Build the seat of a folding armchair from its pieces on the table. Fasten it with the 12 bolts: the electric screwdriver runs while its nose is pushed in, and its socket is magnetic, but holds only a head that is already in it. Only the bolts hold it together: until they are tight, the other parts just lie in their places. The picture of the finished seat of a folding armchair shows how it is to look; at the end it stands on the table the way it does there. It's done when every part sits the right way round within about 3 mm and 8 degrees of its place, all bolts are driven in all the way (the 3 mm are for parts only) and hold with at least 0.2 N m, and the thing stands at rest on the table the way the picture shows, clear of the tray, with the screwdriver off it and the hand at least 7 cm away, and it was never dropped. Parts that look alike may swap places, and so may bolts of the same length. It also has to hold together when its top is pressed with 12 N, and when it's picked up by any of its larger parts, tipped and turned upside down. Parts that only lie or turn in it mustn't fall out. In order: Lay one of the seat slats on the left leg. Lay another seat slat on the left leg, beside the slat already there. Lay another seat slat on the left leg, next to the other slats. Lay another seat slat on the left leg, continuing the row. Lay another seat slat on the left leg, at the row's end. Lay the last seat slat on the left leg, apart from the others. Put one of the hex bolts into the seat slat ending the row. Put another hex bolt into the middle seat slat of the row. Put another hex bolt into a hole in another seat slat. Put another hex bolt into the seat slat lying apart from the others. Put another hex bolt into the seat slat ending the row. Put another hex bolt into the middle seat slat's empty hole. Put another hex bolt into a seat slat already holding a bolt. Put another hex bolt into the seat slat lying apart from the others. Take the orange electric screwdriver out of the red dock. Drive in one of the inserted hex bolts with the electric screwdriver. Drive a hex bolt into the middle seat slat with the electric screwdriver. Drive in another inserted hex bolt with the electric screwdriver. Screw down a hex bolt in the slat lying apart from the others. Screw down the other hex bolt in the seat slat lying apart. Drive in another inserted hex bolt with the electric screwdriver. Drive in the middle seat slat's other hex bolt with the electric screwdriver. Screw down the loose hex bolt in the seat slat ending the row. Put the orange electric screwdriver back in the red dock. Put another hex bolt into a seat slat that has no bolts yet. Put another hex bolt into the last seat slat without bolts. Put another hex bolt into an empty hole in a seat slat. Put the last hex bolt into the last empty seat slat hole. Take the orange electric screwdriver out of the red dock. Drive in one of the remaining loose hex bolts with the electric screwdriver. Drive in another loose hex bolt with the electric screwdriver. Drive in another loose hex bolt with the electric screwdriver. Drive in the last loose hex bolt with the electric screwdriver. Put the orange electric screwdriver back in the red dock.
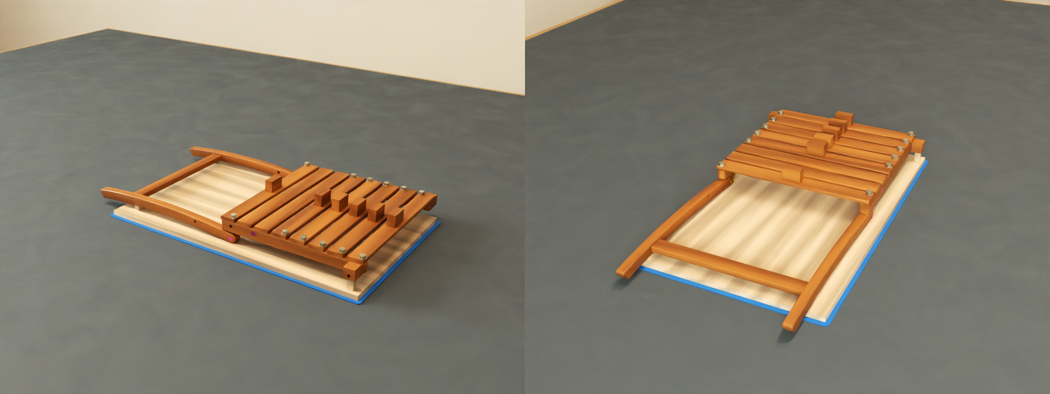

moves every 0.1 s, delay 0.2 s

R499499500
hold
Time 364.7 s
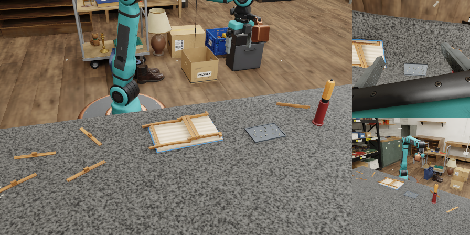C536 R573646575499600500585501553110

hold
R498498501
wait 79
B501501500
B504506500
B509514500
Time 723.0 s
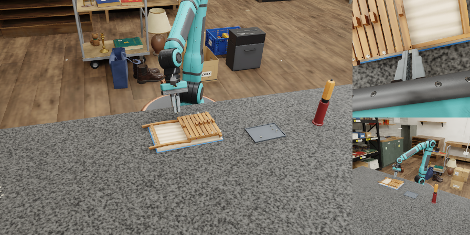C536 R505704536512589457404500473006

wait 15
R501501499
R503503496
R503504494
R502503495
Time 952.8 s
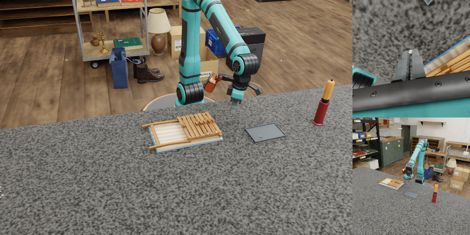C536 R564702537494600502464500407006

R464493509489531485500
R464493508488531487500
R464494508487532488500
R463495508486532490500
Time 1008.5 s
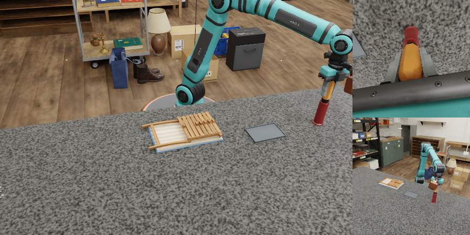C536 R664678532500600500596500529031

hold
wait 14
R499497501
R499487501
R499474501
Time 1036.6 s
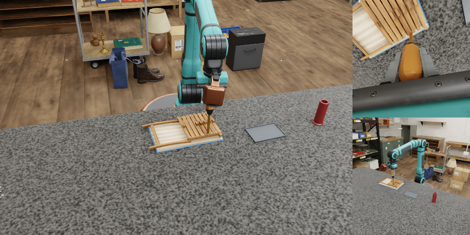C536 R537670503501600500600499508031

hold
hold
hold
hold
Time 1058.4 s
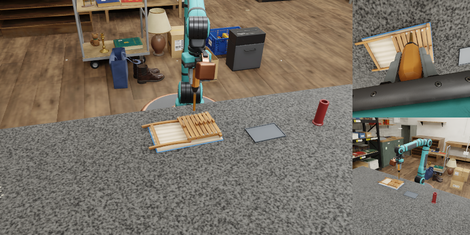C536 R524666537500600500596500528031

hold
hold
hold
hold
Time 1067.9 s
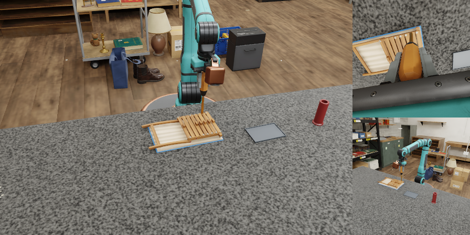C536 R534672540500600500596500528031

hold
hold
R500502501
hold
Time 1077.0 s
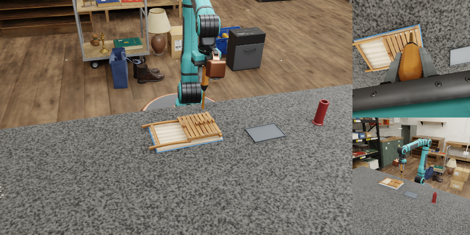C536 R535663540500600500596500528031

R556489498
R559491499
R560490499
R561491499
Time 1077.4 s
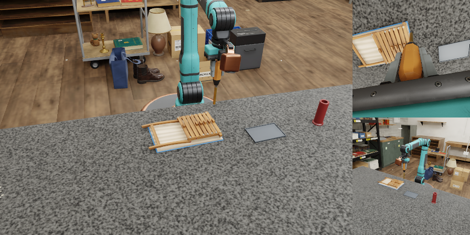C536 R549658539499600500596501528031

R561490498
R560490498
R560490498
R560490499
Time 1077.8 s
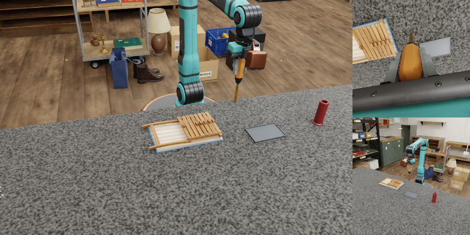C536 R575655537499600500596501528031

R560490499
R560490498
R561490497
R561490497
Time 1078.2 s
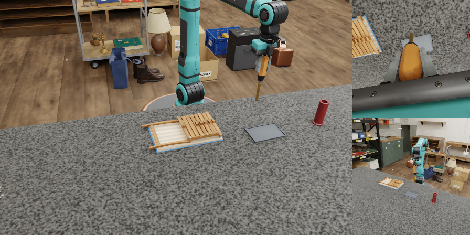C536 R598651536499600499596501528031

R561491498
R559492499
R559492499
R558491498
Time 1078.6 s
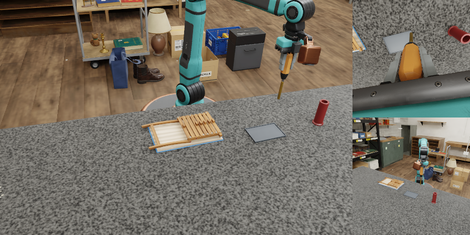C536 R621649535499600499596501528031

R558490498
R557490498
R557491499
R555494499
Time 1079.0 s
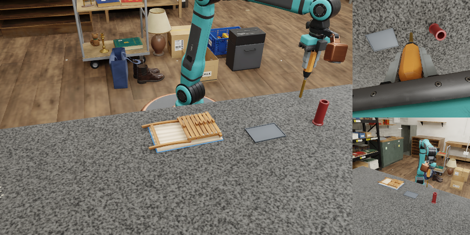C536 R643646534499600499596501528031

R544501498
R530508498
R513516498
R503522499500500499500
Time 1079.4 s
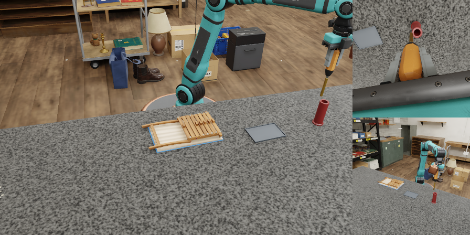C536 R661645533499600499596501528031

R498528499
R497531500
R498534500
R499535500
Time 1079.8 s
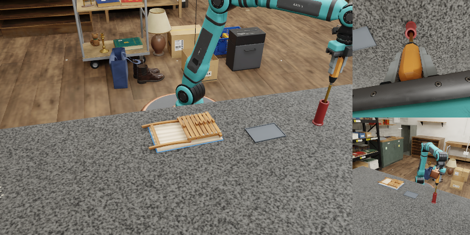C536 R665653532500600499596500528031

R499534500
R499533500
R499529500
R499523501
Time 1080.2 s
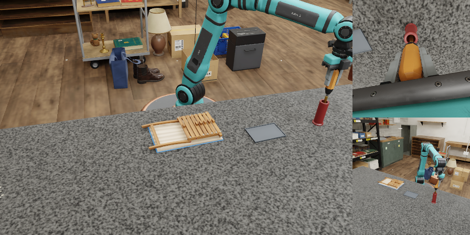C536 R665667532500600499596500528031

R498514501
R498506501
R499501500
R499501500500500500525
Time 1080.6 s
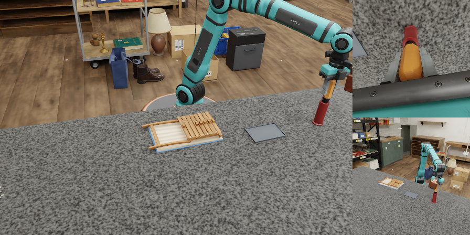C536 R664678532500600499596500528031

hold
R499500500500500499500
hold
R499498500
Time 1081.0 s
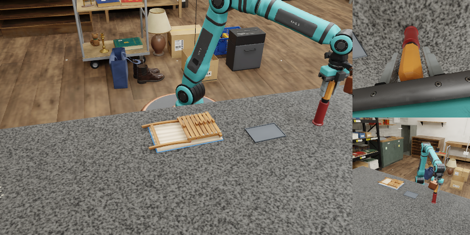C536 R664678532499600499596501528056

hold
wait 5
R499496500
R499486500
R498474500
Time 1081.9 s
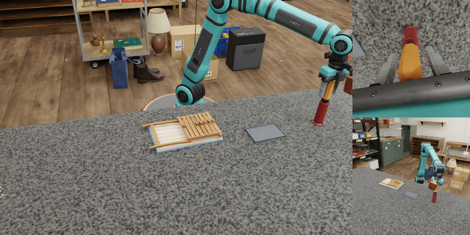C536 R665678532500600500596500528056

R498463500
R498458500
R499457500
R499458500
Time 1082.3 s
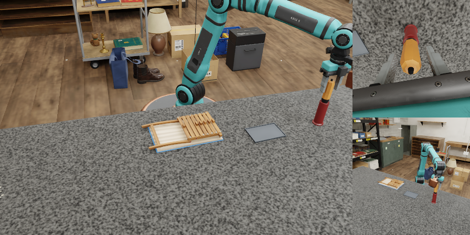C536 R664669532500600499596500528056

R499462501
R499469501
R499482501
hold
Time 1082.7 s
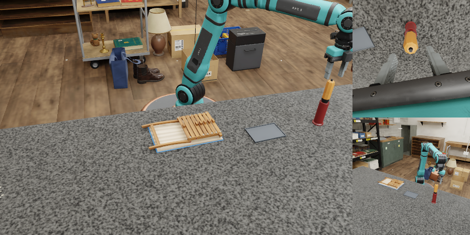C536 R665654532500600499596500528056

hold
hold
R498498500
hold
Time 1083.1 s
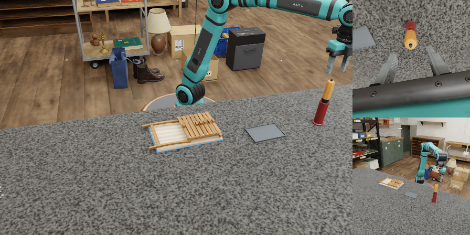C536 R665651532500600499596500528056

hold
hold
hold
hold
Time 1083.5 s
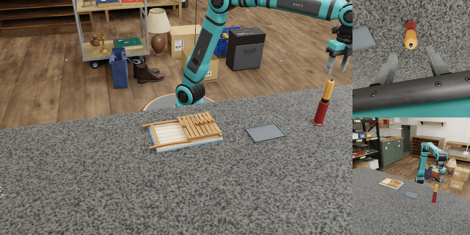C536 R664651532500600500596500528056

hold
hold
hold
hold
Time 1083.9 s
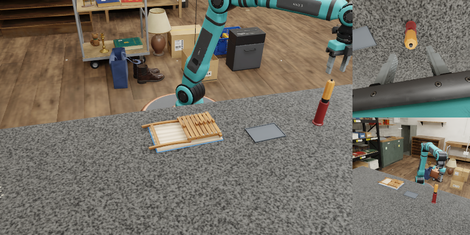C536 R664651532500600500596500528056

done
